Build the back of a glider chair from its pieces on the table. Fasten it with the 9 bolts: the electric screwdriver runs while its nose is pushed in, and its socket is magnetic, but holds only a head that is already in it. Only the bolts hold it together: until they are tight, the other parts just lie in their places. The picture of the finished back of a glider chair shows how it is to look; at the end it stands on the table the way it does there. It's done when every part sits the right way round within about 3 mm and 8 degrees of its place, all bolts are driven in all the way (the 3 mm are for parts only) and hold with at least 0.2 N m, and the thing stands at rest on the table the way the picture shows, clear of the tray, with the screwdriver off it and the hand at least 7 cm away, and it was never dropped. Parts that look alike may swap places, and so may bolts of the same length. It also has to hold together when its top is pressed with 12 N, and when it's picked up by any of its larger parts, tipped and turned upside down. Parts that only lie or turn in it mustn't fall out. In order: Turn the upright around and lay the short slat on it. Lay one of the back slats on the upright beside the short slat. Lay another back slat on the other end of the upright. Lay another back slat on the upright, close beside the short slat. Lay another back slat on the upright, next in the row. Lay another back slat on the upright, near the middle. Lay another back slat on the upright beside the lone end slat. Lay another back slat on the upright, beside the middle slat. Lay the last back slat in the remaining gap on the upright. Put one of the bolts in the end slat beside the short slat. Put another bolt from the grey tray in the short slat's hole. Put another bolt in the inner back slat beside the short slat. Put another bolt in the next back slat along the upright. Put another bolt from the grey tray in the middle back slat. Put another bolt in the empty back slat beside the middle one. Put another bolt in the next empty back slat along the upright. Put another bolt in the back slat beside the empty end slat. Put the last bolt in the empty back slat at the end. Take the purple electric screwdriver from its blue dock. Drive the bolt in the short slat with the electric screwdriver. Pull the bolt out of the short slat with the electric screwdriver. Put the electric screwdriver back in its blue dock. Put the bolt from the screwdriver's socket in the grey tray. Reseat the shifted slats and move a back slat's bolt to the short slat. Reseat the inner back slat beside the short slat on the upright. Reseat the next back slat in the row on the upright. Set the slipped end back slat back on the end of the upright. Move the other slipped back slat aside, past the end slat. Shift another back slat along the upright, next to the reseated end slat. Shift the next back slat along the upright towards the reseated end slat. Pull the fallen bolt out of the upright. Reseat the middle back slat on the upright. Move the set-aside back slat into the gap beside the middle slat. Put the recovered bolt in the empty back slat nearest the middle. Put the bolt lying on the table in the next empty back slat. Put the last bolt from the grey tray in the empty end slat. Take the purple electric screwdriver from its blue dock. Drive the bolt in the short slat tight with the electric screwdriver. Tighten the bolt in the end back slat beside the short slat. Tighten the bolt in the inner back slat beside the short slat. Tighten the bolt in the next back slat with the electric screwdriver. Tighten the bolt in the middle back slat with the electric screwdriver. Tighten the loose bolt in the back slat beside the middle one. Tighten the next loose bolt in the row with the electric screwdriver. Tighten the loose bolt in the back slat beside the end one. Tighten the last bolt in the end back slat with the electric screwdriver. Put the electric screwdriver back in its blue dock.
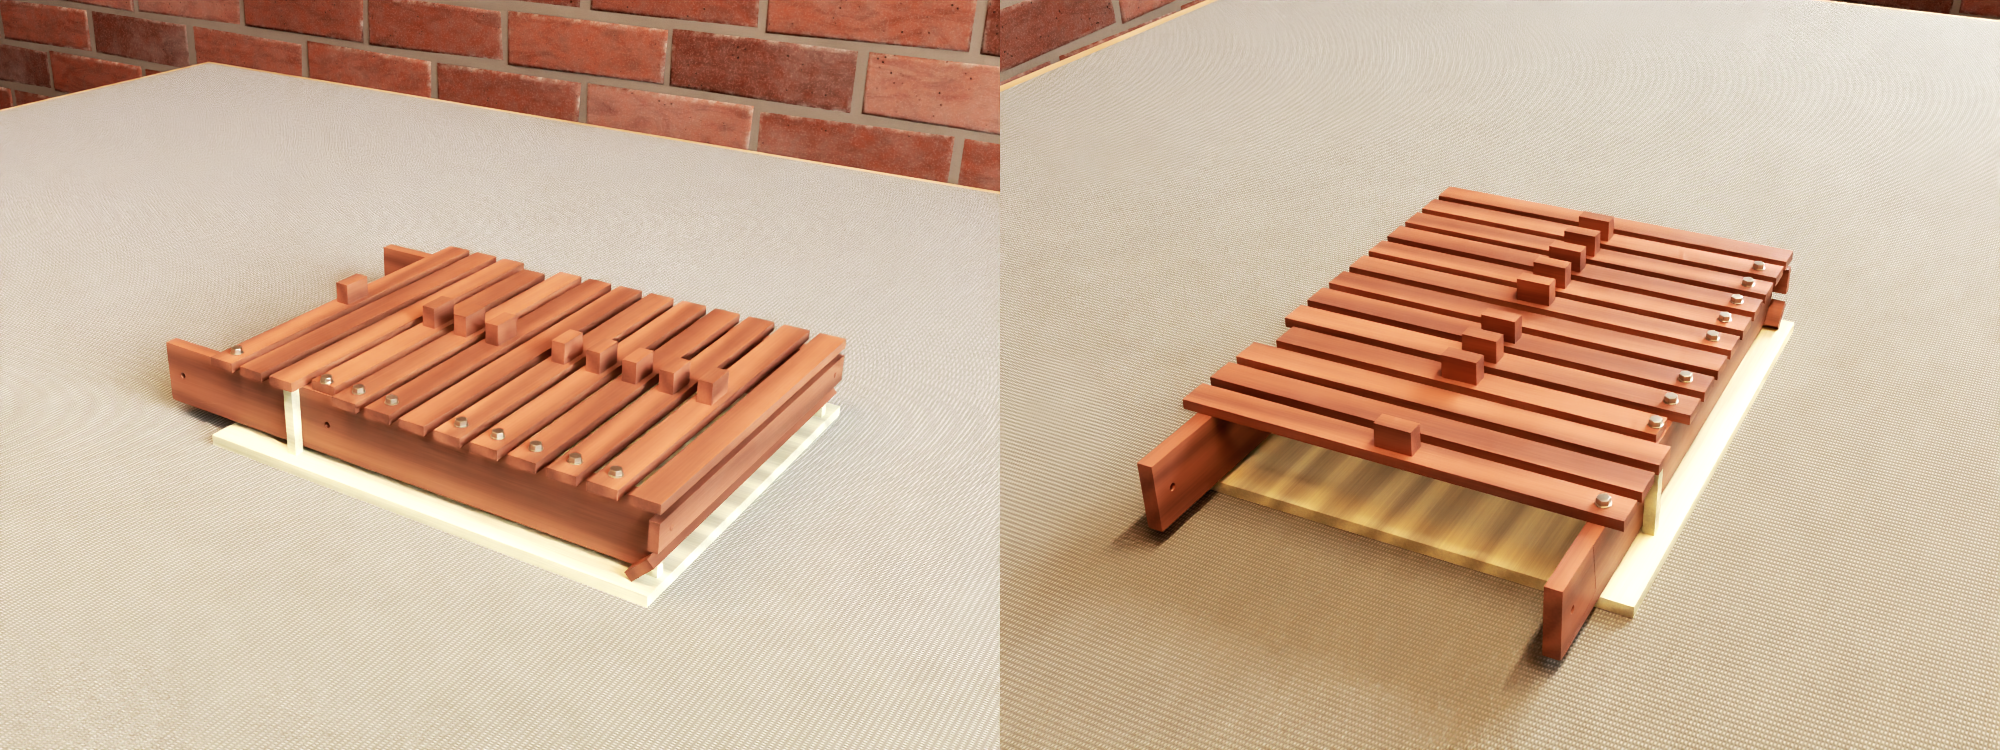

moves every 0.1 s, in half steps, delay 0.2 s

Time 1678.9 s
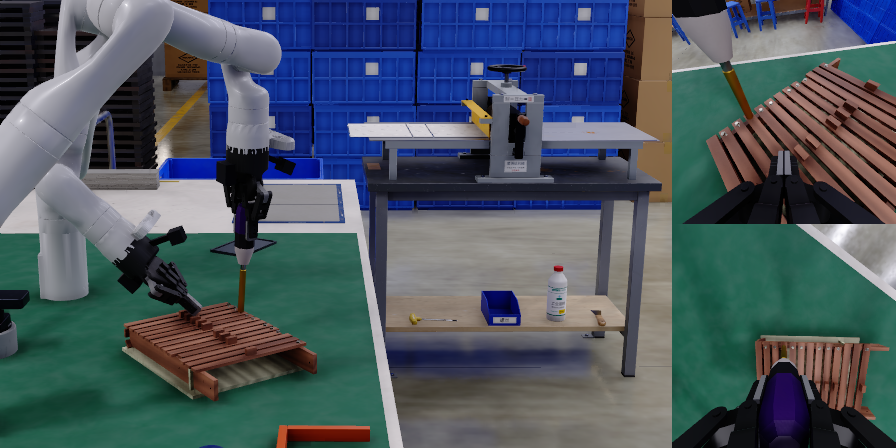C514 R459614696496599509558510419034e425516624 L435647686572570502494510401000e395517704

hold
hold
hold
hold
hold
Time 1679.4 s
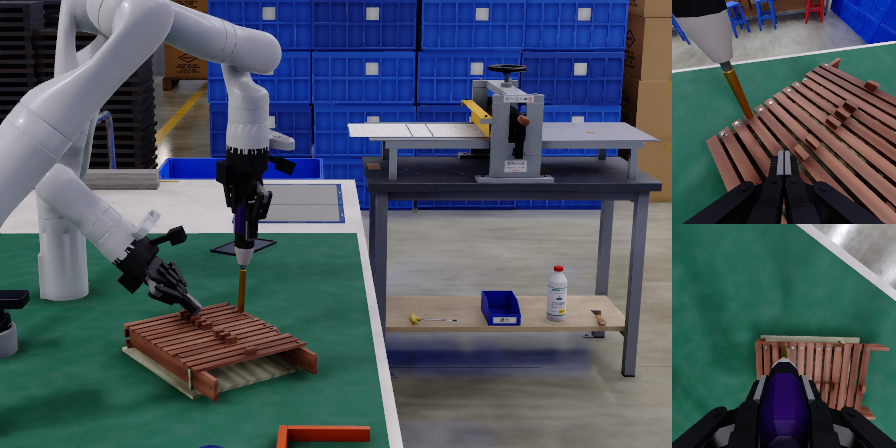C514 R459614696496599509558510419034e425516624 L435647686572570502494510401000e395517704

hold
hold
hold
hold
hold
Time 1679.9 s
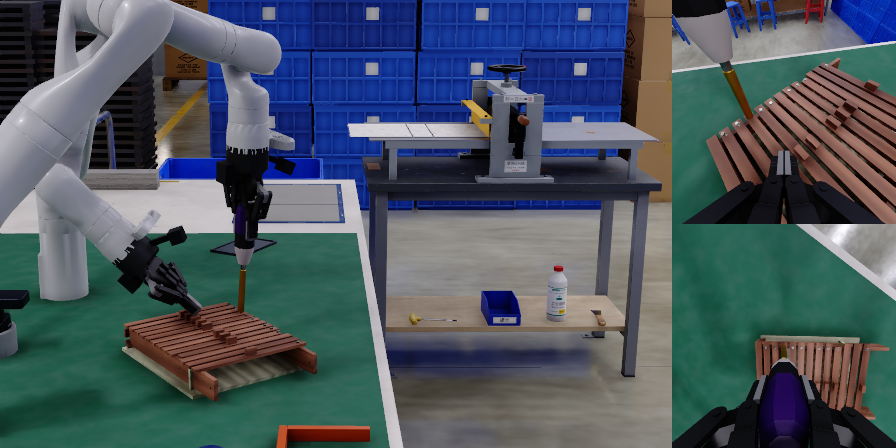C514 R459614696496599509558510419034e425516624 L435647686572570502494510401000e395517704

hold
hold
hold
hold
hold
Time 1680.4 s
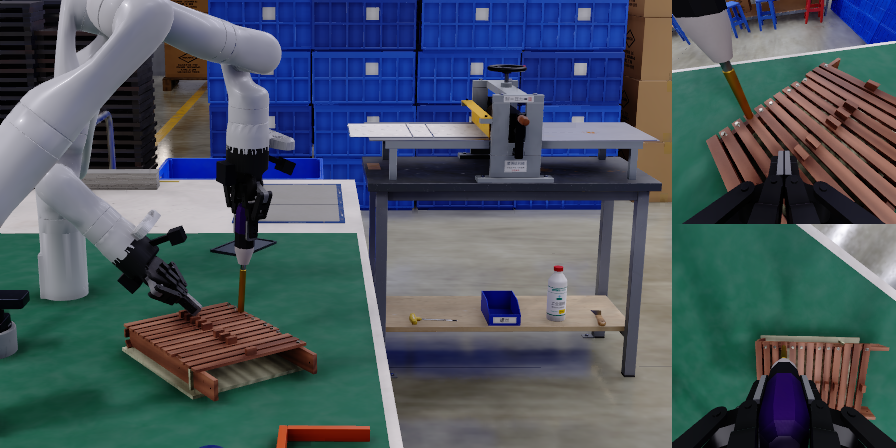C514 R459614696496599509558510419034e425516624 L435647686572570502494510401000e395517704

hold
hold
hold
hold
hold
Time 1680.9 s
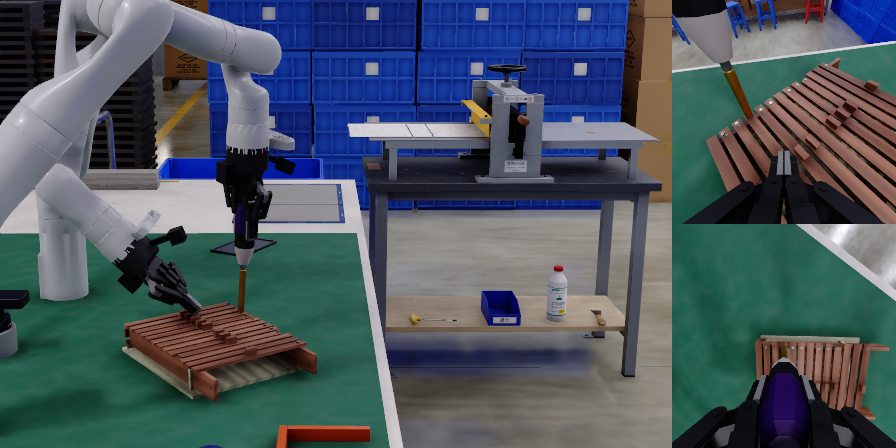C514 R459614696496599509558510419034e425516624 L435647686572570502494510401000e395517704

hold
hold
hold
hold
hold
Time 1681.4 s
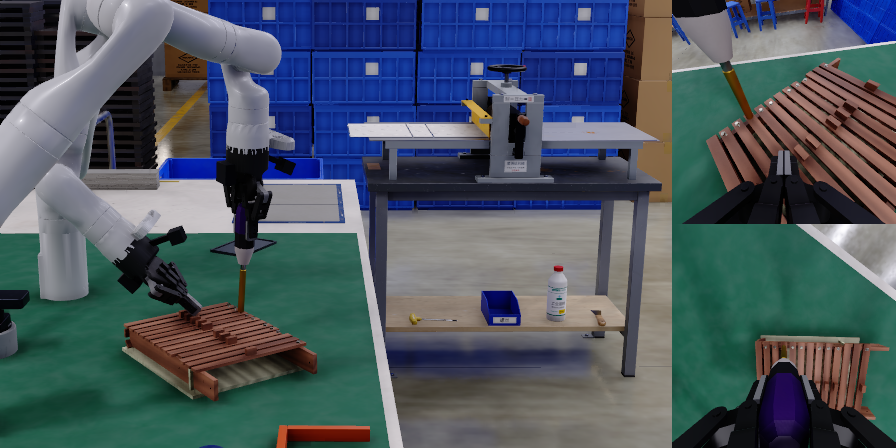C514 R459614696496599509558510419034e425516624 L435647686572570502494510401000e395517704

hold
hold
hold
hold
hold
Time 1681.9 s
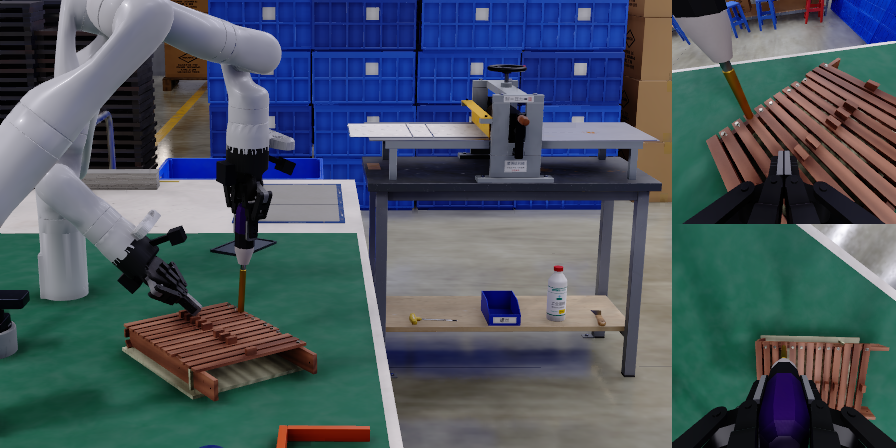C514 R459614696496599509558510419034e425516624 L435647686572570502494510401000e395516704

hold
hold
hold
hold
hold
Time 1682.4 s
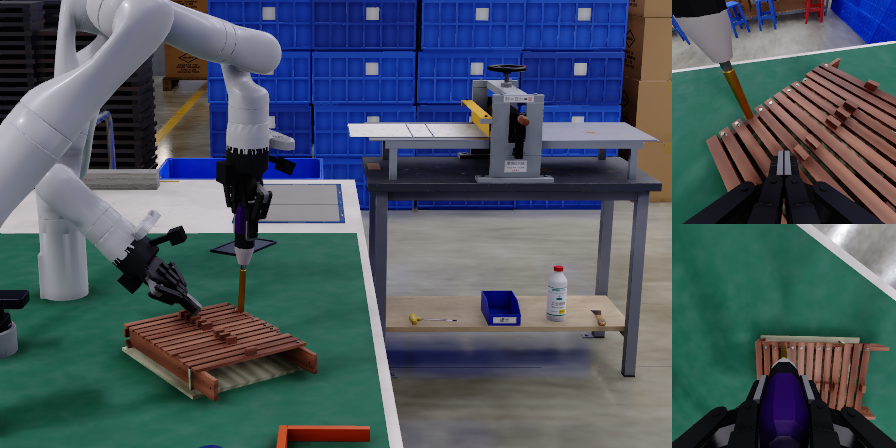C514 R459614696496599509558510419034e425516624 L435647686572570502494510401000e395517704

hold
hold
hold
hold
hold
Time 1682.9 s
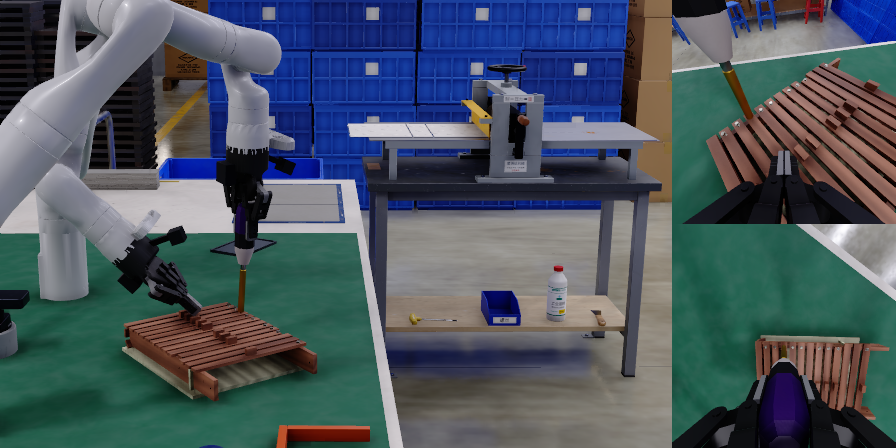C514 R459614696496599509558510419034e425516624 L435647686572570502494510401000e395517704

hold
hold
hold
hold
hold
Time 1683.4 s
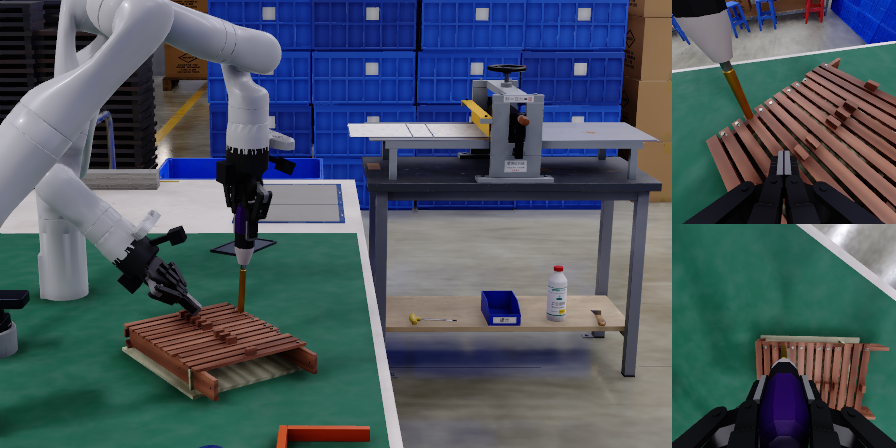C514 R459614696496599509558510419034e425516624 L435647686572570502494510401000e395517704

hold
hold
R498506500 L500508502
R498506500499500496500 L500504502
R496506503 L500502502
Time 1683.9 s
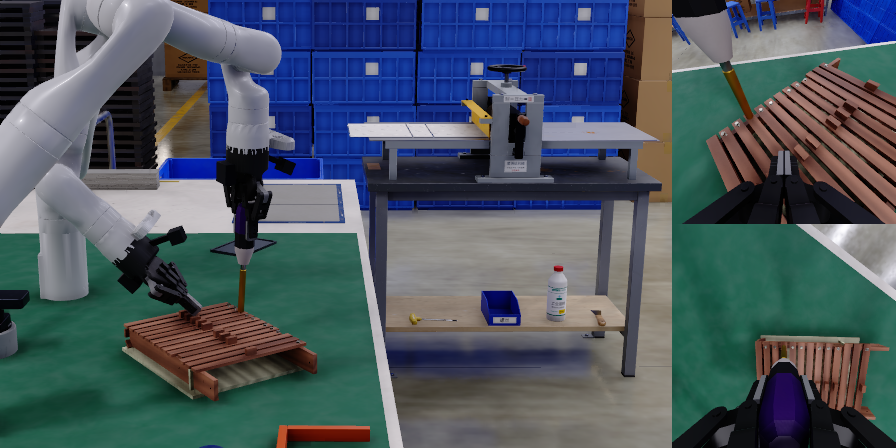C514 R459614696496599509558510419034e425516624 L435647686572570502494510401000e395517704

R497508505497500496500
R497508506495502497500
R497508505 L500502500
R496508503497500496500
R496510503499500496500
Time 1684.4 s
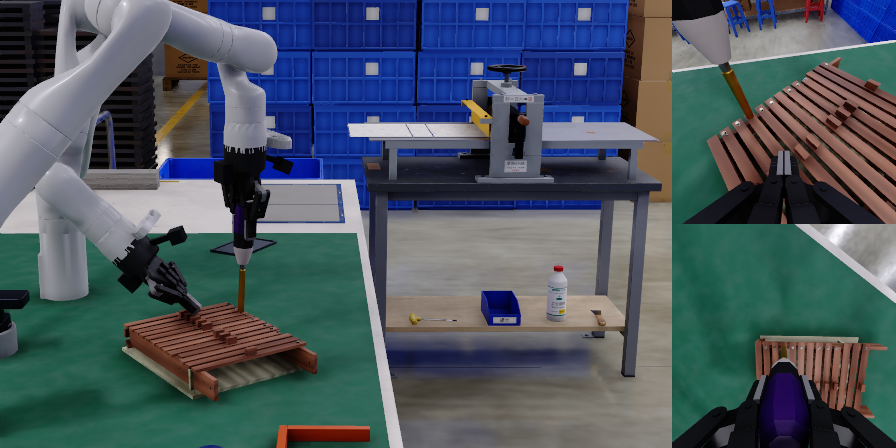C514 R458614697498600507558507419034e424516626 L435647686571570502494510401000e395516705

R495510505497500496500
R495508505497500496500
R494508503497500496500
R496510503497500496500
R498510502
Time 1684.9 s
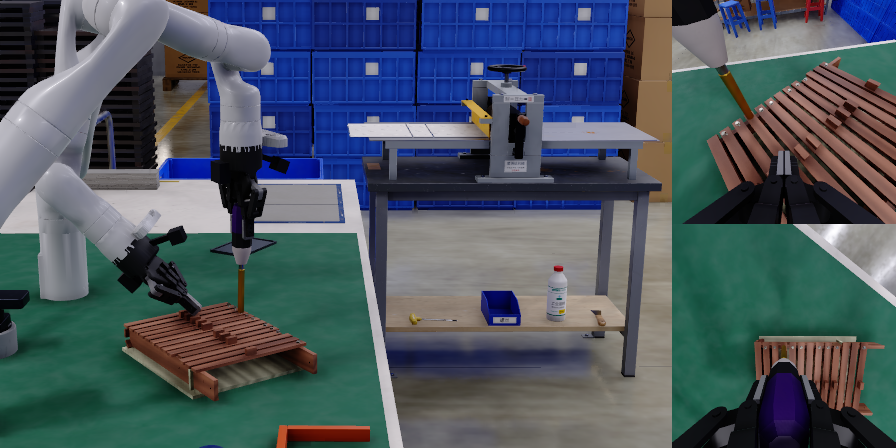C514 R457614698500600505558504419034e423515628 L435647686571570503494510401000e395516705

hold
R500510500
hold
R500512500
hold
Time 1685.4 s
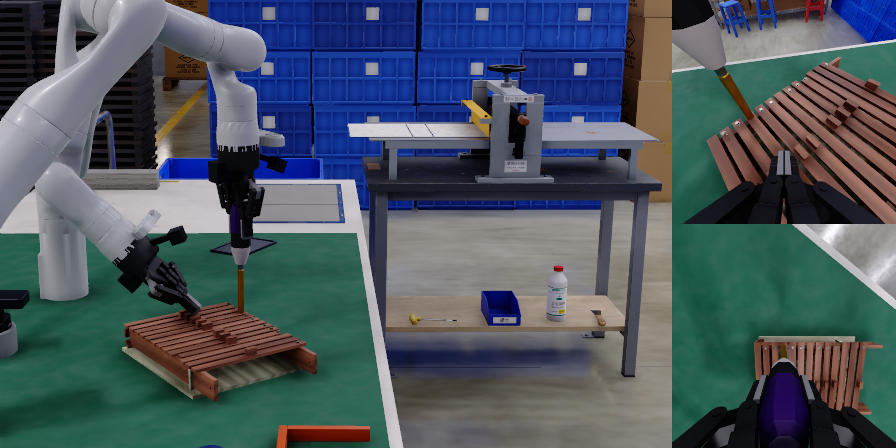C514 R456614699502600503558502419034e422515630 L435647686571570503494510401000e395516705

hold
hold
hold
R500510498500500498500
R500508498
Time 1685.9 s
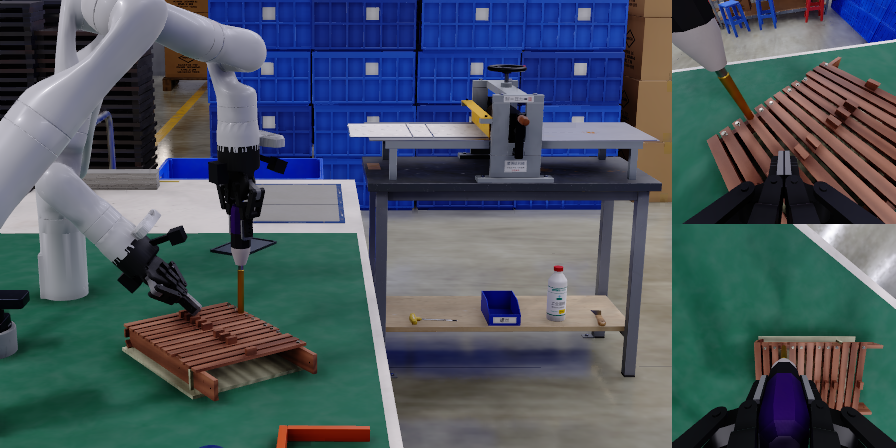C514 R456615699502600503558502419034e422516630 L435647686571570502494510401000e395516705

hold
hold
hold
hold
hold
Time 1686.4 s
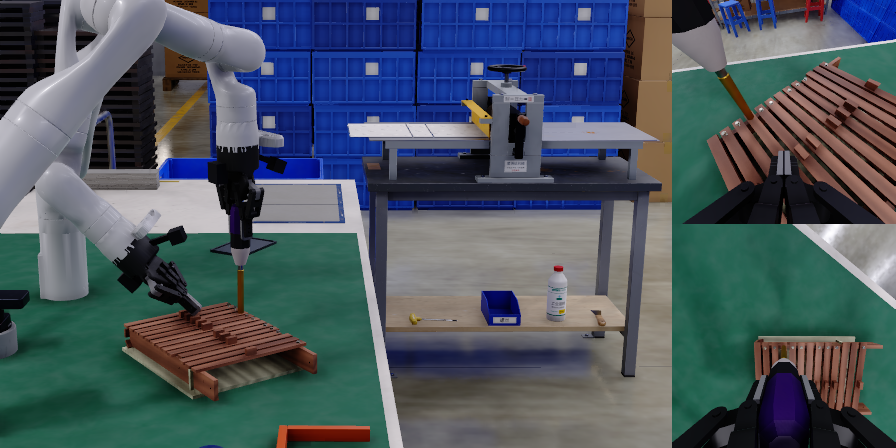C514 R456615699502600503559501419034e422515630 L435647686571570502494510401000e395516705

hold
hold
hold
hold
hold
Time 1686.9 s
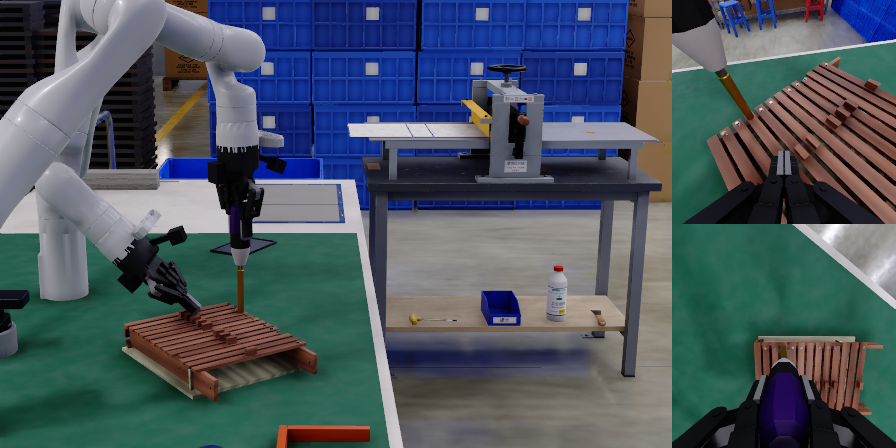C514 R456615699502600503559501419034e422515630 L435647686571570502494510401000e395516705

hold
hold
hold
hold
hold
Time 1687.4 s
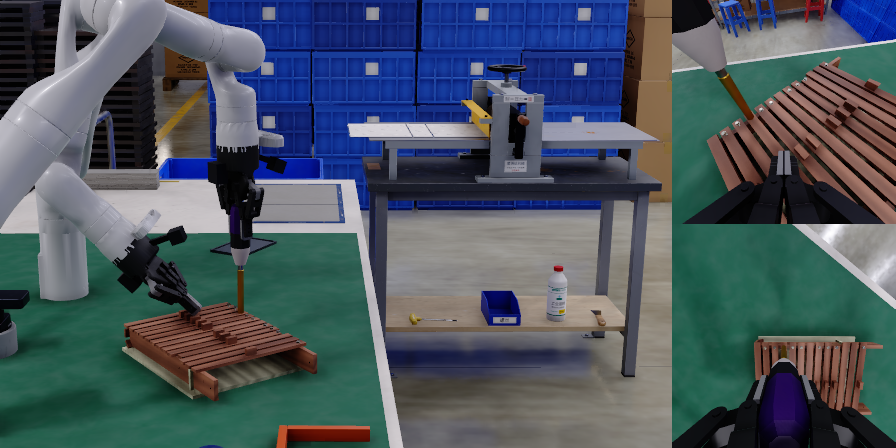C514 R456615699502600503559501419034e422515630 L435647686571570502494510401000e395516705

hold
hold
hold
hold
hold
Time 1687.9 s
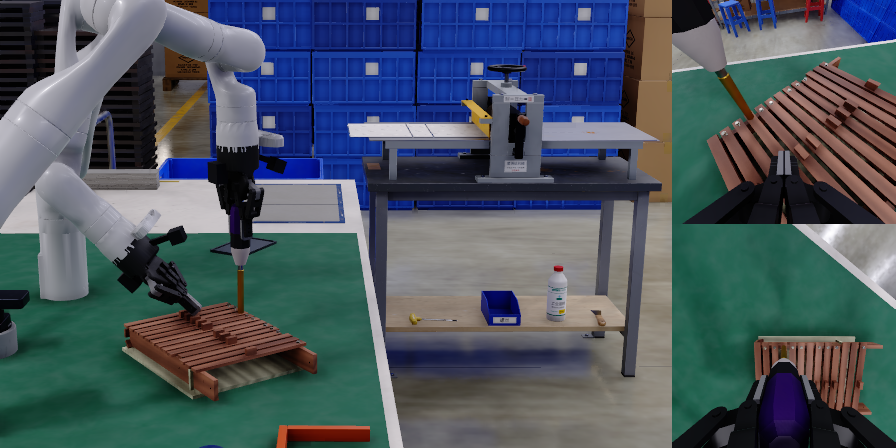C514 R456615699502600503559501419034e422515630 L435647686571570502494510401000e395516705

hold
hold
hold
hold
hold
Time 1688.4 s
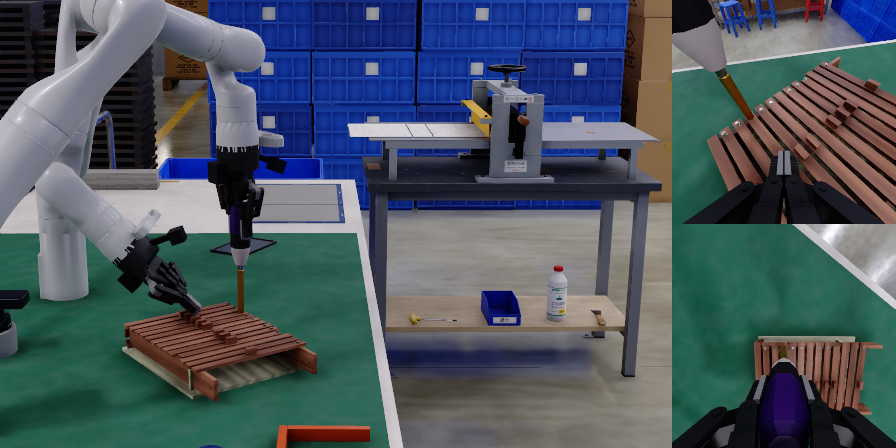C514 R456615699502600503559501419034e422515630 L435647686571570502494510401000e395516705

hold
hold
hold
hold
hold
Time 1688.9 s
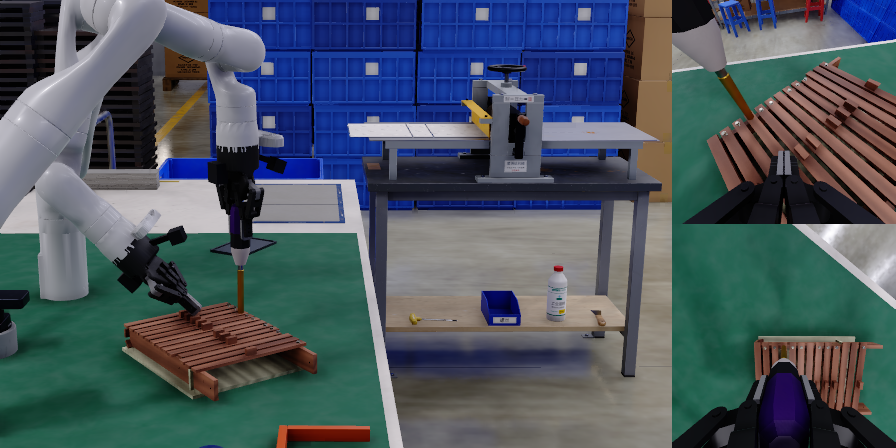C514 R456615699502600503559501419034e422515630 L435647686571570502494510401000e395516705

hold
hold
hold
hold
hold
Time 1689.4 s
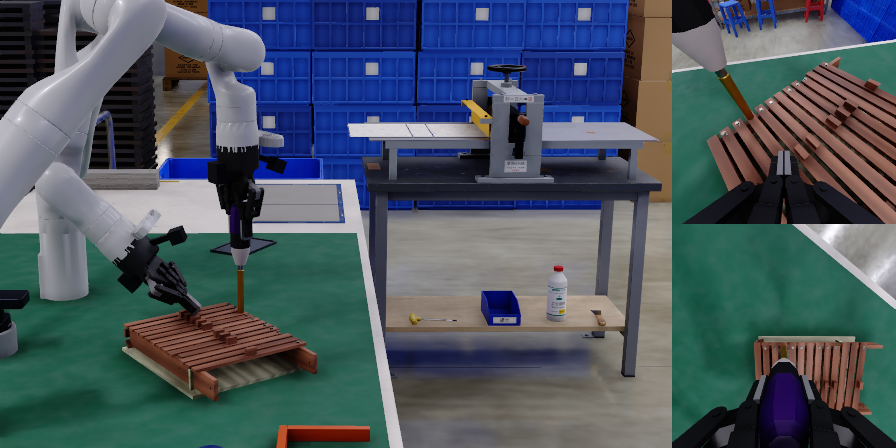C514 R456615699502600503559501419034e422515630 L435647686571570502494510401000e395516705

hold
hold
hold
hold
hold
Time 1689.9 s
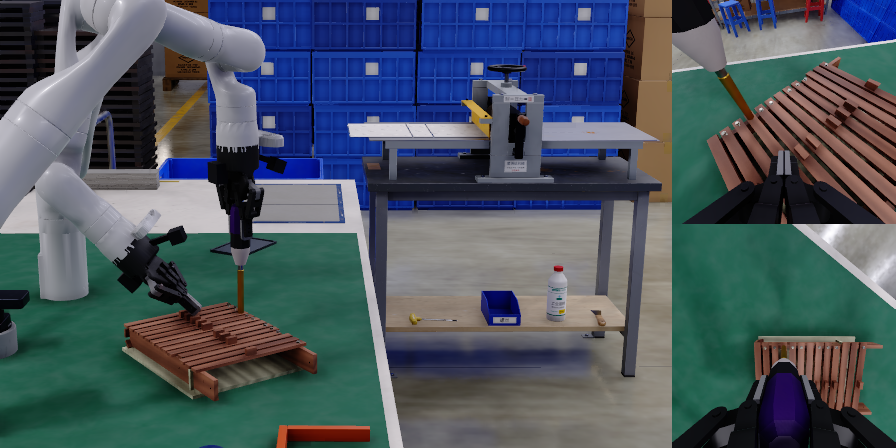C514 R456615699502600503559501419034e422515630 L435647686571570502494510401000e395516705

hold
hold
hold
hold
hold
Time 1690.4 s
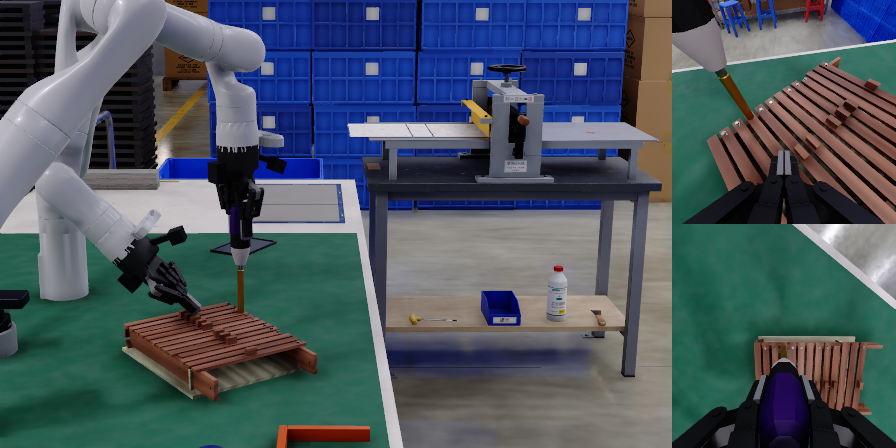C514 R456615699502600503559501419034e422515630 L435647686571570502494510401000e395516705

hold
hold
hold
hold
hold
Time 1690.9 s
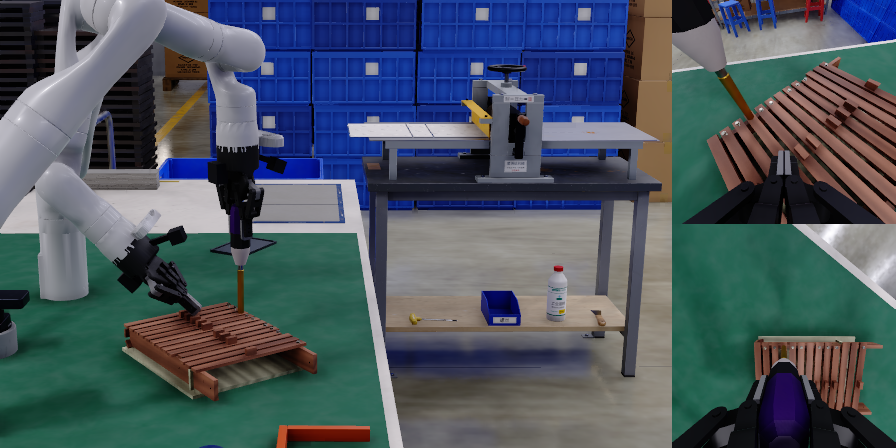C514 R456615699502600503558501419034e422515630 L435647686571570502494510401000e395516705

hold
hold
hold
hold
hold
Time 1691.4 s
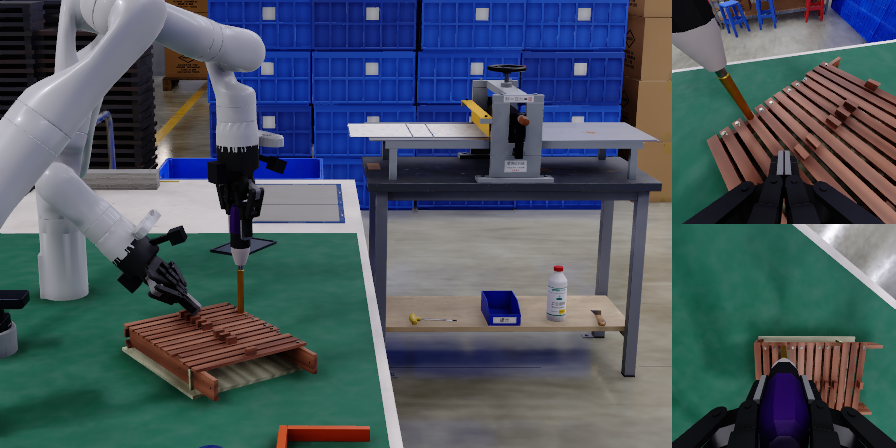C514 R456615699502600503558501419034e422515630 L435647686571570502494510401000e395516705

hold
hold
hold
hold
hold
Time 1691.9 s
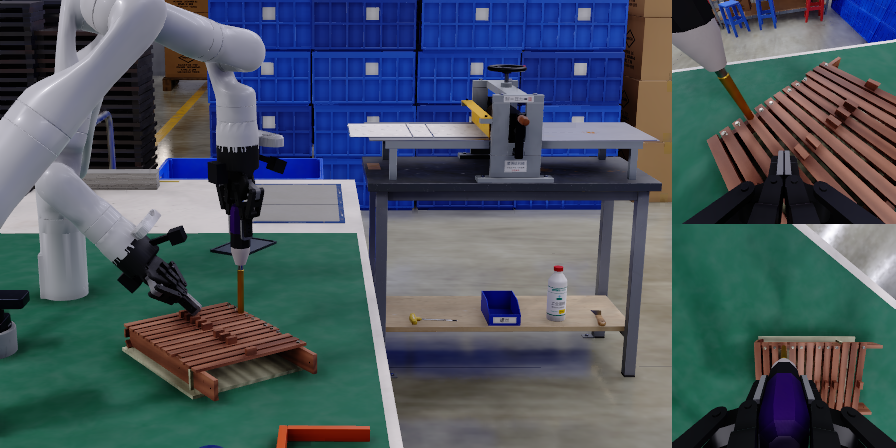C514 R456615699502600503558501419034e422515630 L435647686571570502494510401000e395516705

R502506500 L500506500
R502500500 L500508500
R500496498
R500490498
R500480498
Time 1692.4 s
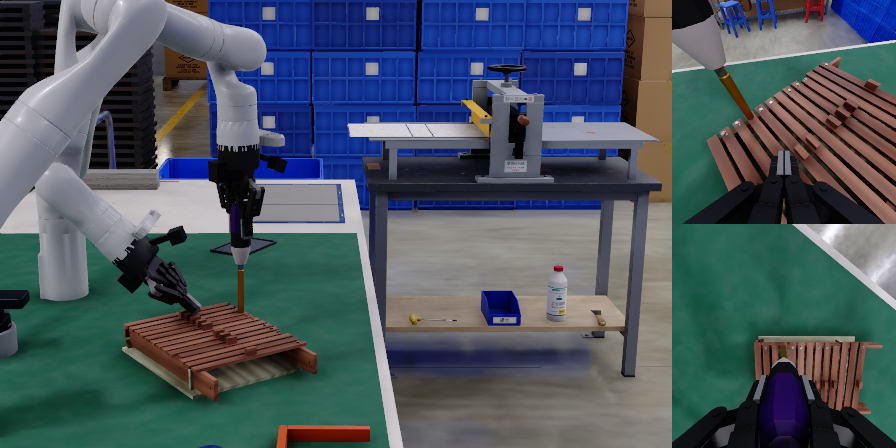C514 R456614699502600503559501419034e422516630 L435647686572570502494510401000e395516704

R500468500
R495468505e498498498
R491484509 L500506500
R493494509 L502498502
R495502509 L503492504
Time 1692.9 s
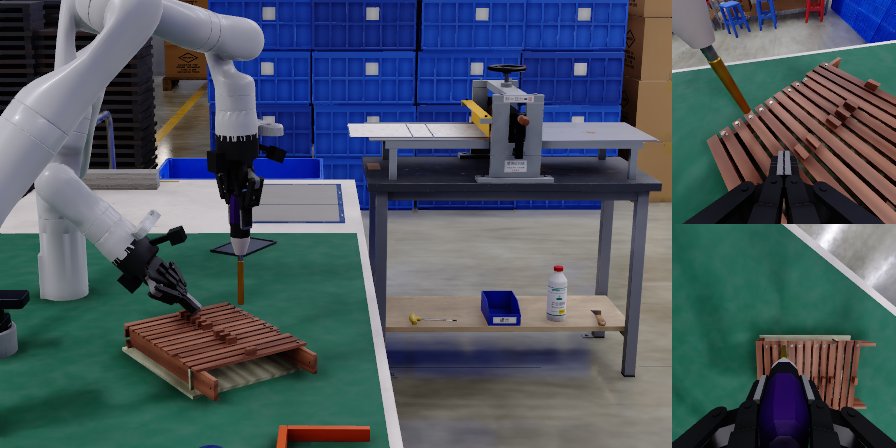C514 R456609699503600503558501419034e421514629 L435647686572570502494510401000e395516704

R497504506 L497488510
R498504502 L490490517
R500500500 L487498520
L488500516
L491504509
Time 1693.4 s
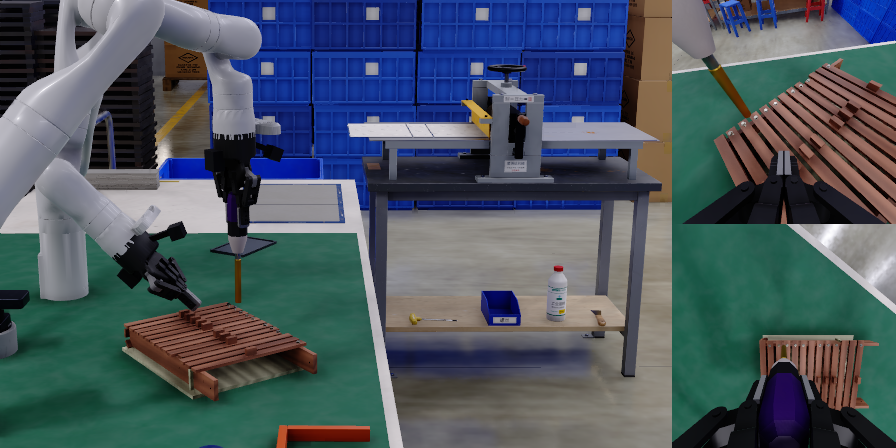C514 R455610701503600503558501419034e421515630 L434645688571570503494510401000e394514707

L496508503
L500510500
L500508500
L500506500
L498506502
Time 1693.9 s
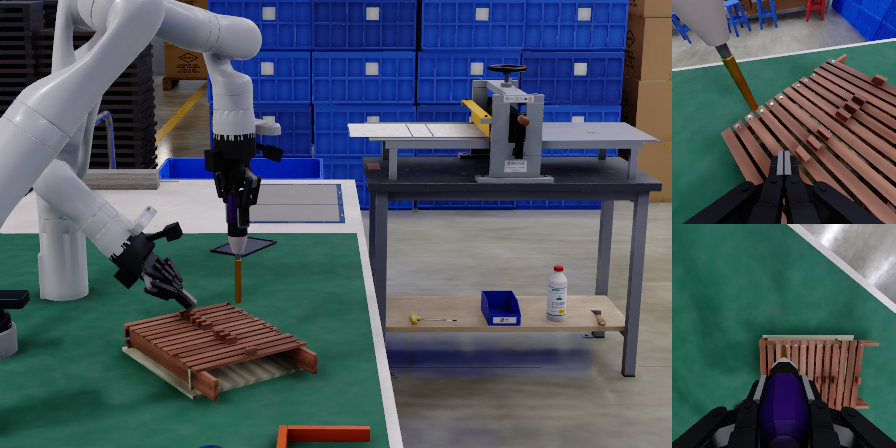C514 R455610701503600503558501419034e421515630 L433647691571570503494510401000e394515705

L498508502
L498510502
hold
hold
hold
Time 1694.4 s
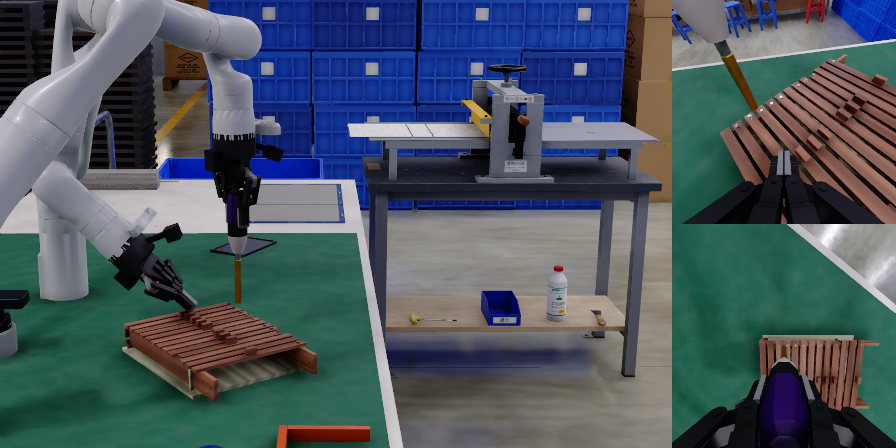C514 R455610701503600503558501419034e421515630 L433647691572570502494510401000e394516704

hold
hold
hold
hold
hold
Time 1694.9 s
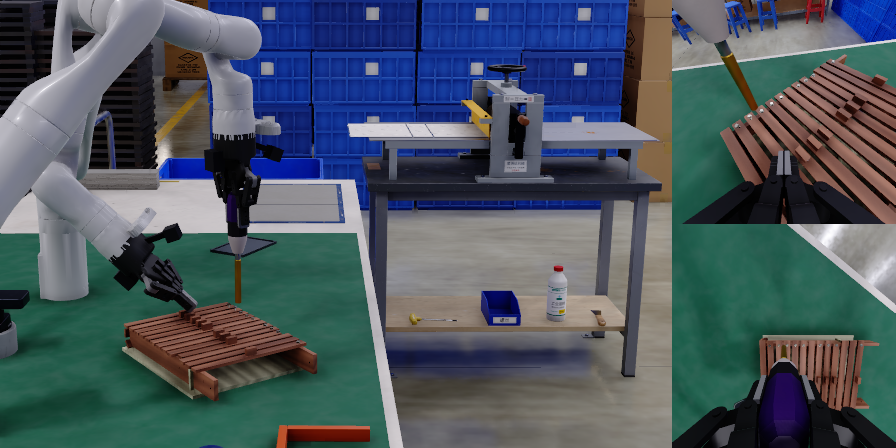C514 R455610701503600503558501419034e421515630 L433647691572569502494510401000e394516704

hold
hold
hold
hold
hold
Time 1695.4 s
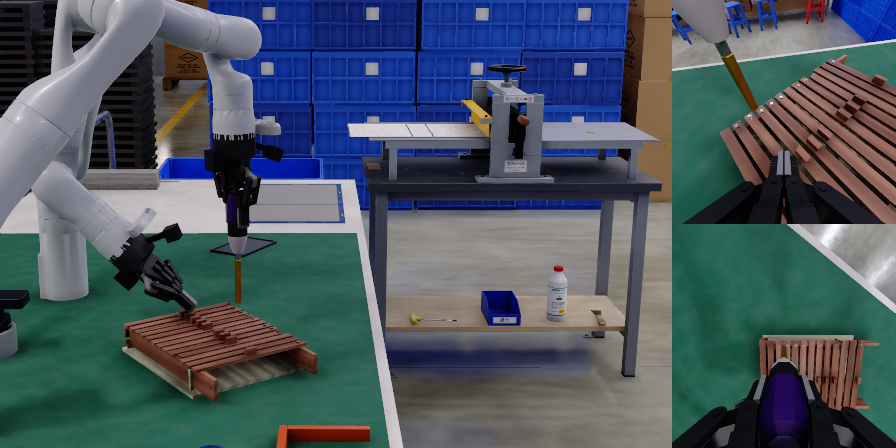C514 R455610701503600503558501419034e421515630 L433647691572569502494510401000e394516704

hold
hold
hold
hold
hold
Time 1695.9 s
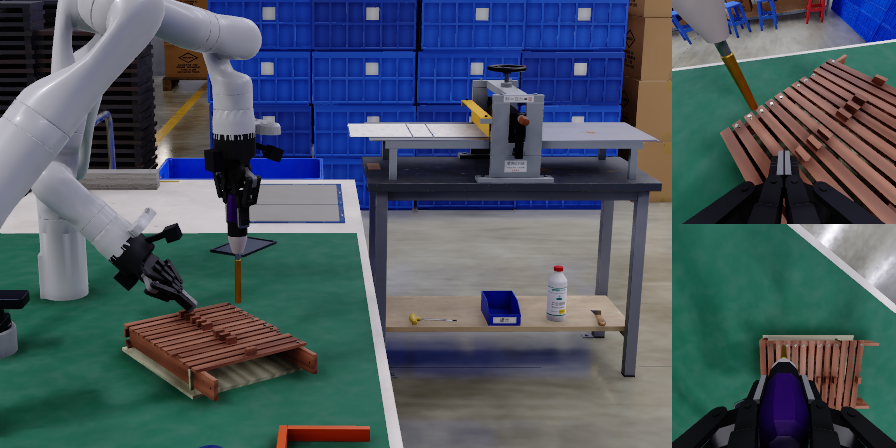C514 R455610701503600503558501419034e421515630 L433647691572569502494510401000e394516704

hold
hold
hold
hold
hold
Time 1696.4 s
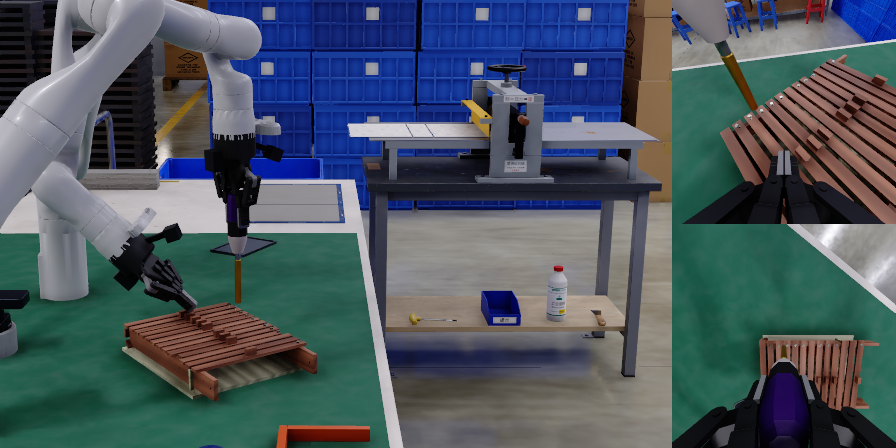C514 R455610701503600503558501419034e421515630 L433647691572569502494510401000e394516704

hold
hold
hold
hold
hold
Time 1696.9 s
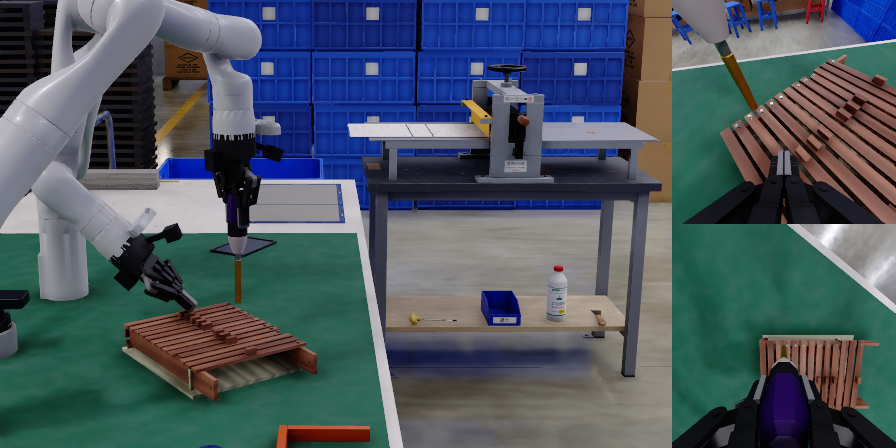C514 R455610701503600503558501419034e421515630 L433647691572569502494510401000e394516704

hold
hold
hold
hold
hold
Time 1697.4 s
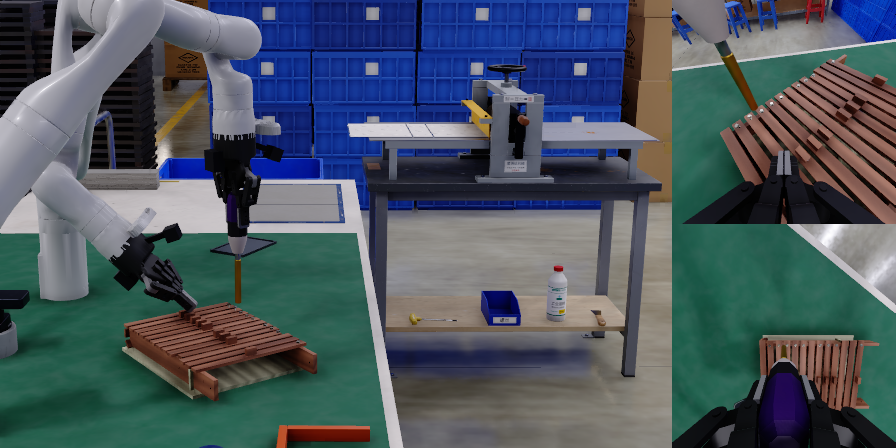C514 R455610701503600503558501419034e421515630 L433647691572569502494510401000e394516704

hold
hold
hold
hold
hold
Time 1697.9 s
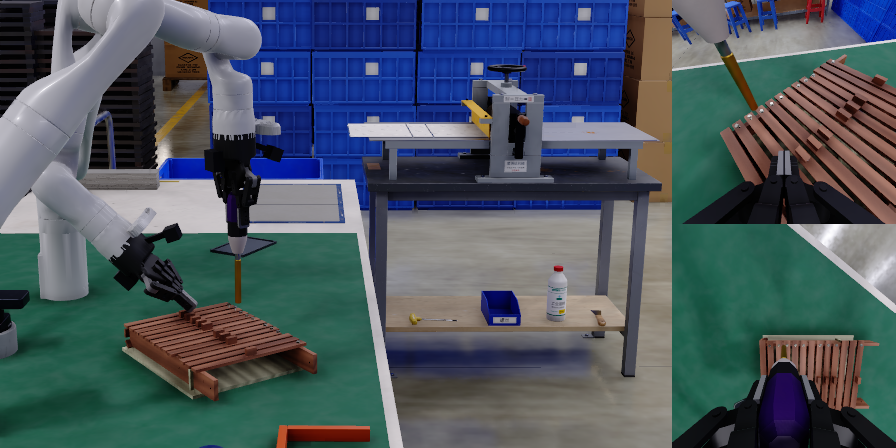C514 R455610701503600503558501419034e421515630 L433647691572569502494510401000e394516704

hold
hold
hold
hold
hold
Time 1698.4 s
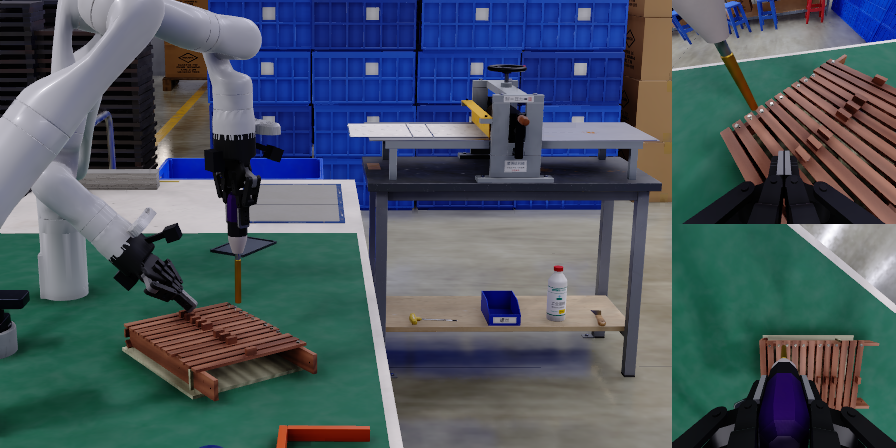C514 R455610701503600503558501419034e421515630 L433647691572569502494510401000e394516704

hold
hold
hold
hold
hold
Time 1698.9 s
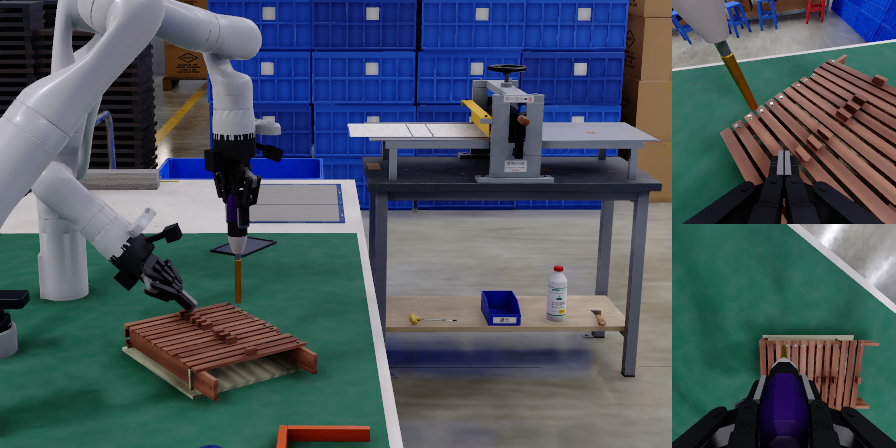C514 R455610701503600503558501419034e421515630 L433647691572569502494510401000e394516704

hold
hold
hold
hold
hold
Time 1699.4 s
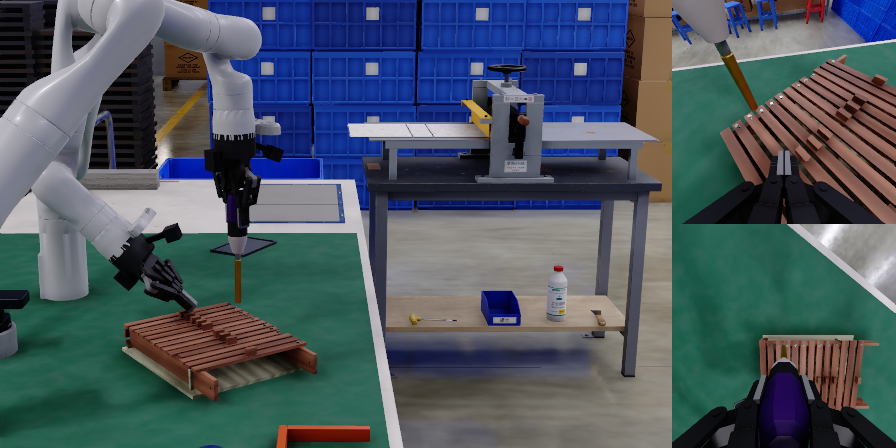C514 R455610701503600503558501419034e421515630 L433647691572569502494510401000e394516704

hold
hold
hold
hold
hold
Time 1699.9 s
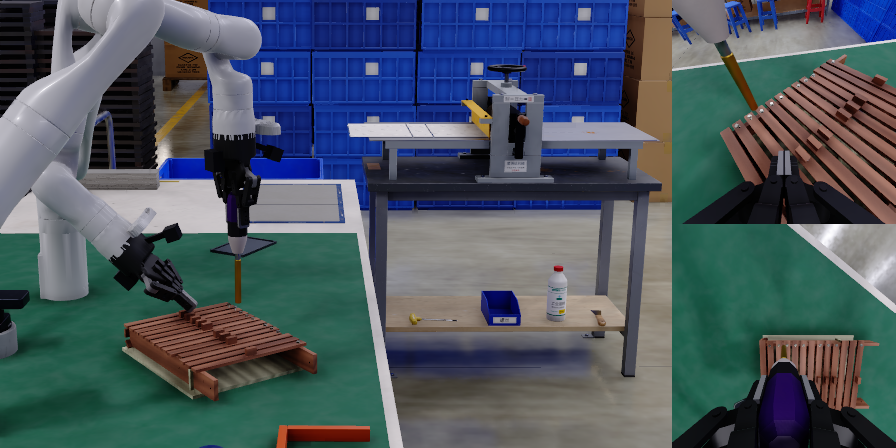C514 R455610701503600503558501419034e421515630 L433647691572569502494510401000e394516704

hold
hold
hold
hold
hold
